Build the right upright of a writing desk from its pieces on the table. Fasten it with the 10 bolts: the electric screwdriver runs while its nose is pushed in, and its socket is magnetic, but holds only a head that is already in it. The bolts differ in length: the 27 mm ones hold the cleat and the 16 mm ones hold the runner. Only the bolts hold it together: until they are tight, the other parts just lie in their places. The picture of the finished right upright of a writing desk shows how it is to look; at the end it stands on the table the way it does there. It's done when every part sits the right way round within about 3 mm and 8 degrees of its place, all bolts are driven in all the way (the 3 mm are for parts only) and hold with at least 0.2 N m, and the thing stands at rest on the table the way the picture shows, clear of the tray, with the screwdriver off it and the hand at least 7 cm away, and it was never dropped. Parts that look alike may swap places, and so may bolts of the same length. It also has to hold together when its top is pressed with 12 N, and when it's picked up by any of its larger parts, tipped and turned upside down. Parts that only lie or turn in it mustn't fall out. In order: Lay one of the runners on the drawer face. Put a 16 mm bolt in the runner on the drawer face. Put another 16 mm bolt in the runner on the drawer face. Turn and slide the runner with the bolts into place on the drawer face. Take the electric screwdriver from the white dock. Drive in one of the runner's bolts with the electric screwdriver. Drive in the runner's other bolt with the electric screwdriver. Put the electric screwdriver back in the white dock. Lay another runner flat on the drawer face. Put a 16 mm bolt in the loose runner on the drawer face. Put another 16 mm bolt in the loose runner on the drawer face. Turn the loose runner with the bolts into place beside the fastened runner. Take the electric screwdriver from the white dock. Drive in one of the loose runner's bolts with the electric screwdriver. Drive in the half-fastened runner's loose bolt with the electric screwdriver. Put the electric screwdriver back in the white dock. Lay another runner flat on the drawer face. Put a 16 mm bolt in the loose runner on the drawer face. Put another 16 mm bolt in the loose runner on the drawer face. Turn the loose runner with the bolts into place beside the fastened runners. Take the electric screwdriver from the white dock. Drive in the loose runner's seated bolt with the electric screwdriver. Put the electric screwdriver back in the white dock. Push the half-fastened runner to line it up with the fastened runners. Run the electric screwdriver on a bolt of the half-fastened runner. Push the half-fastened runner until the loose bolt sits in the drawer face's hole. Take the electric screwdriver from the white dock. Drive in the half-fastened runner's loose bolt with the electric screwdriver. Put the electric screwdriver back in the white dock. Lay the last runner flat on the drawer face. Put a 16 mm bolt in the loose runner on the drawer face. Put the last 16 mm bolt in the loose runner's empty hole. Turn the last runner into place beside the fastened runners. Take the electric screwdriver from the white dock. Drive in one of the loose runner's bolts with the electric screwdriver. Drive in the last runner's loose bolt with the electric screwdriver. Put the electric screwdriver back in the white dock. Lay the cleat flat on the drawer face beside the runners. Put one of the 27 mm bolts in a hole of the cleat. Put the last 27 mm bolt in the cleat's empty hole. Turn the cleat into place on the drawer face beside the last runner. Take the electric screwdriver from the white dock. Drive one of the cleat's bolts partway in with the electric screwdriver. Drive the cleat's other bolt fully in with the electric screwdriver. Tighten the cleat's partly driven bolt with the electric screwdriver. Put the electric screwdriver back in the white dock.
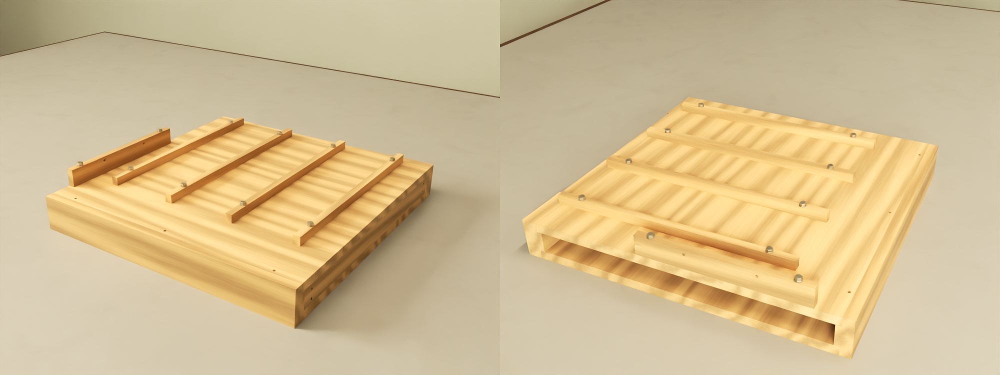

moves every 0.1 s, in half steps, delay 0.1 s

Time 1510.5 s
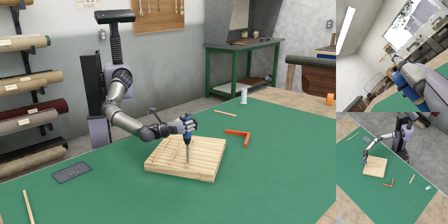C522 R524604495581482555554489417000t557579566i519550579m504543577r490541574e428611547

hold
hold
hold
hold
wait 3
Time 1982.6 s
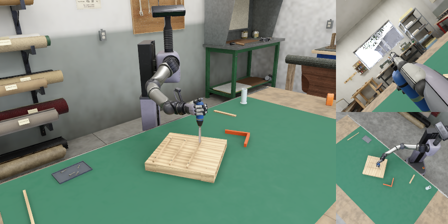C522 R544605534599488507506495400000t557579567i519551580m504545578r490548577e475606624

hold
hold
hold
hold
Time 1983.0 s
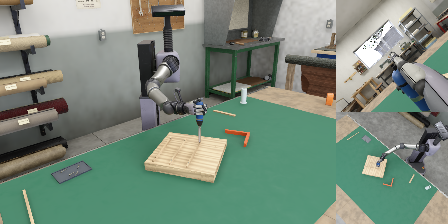C522 R544605534599488507506495400000t557579567i519551580m504545578r490548577e475606624

hold
hold
hold
hold
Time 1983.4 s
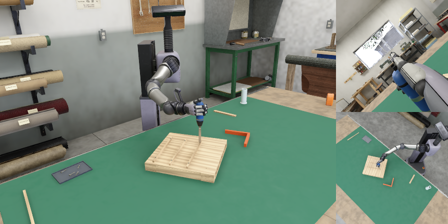C522 R544605534599488507506495400000t557579567i519551580m504545578r490548577e475606624

R500502502
hold
hold
hold
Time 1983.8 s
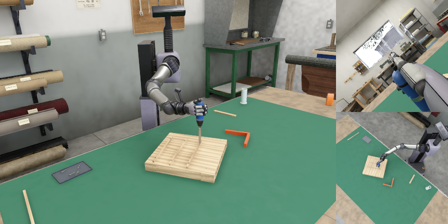C522 R544605534599488507506495400000t557579567i519551580m504545578r490548577e475606624

hold
hold
hold
hold
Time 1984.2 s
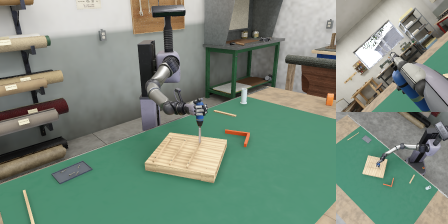C522 R544605534599488507506495400000t557579567i519551580m504545578r490548577e475606624

hold
hold
hold
hold
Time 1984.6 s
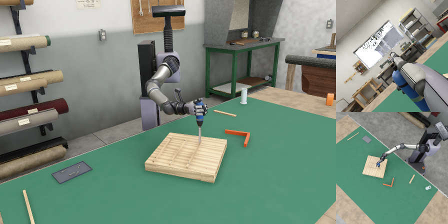C522 R544605534599488507506495400000t557579567i519551580m504545578r490548577e475606624

hold
R500504500
hold
hold
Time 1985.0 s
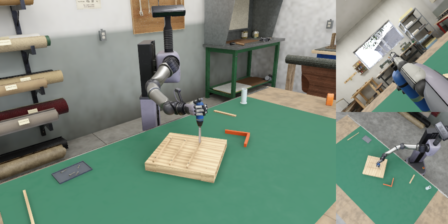C522 R544605534599488507506495400000t557579567i519551580m504545578r490548577e475606624

hold
hold
hold
hold
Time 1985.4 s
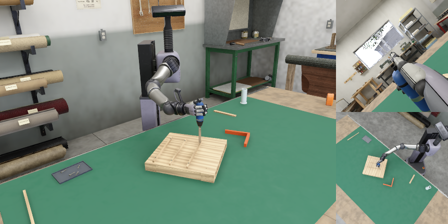C522 R544605534599488507506495400000t557579567i519551580m504545578r490548577e475606624

hold
hold
hold
hold
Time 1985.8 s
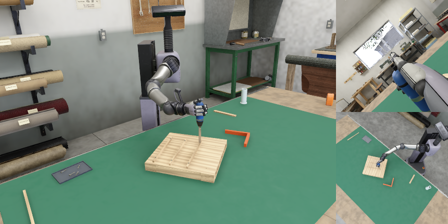C522 R544605534599488507506495400000t557579567i519551580m504545578r490548577e475606624

hold
hold
hold
hold
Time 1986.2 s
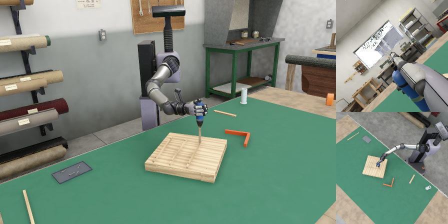C522 R544605534599488507506495400000t557579567i519551580m504545578r490548577e475606624

hold
hold
hold
hold
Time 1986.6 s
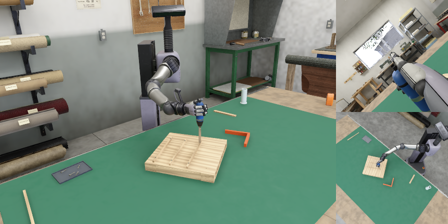C522 R544605534599488507506495400000t557579567i519551580m504545578r490548577e475606624

hold
hold
Ri500497497m500498497r500498497
Ri500496496m500498496r500497496
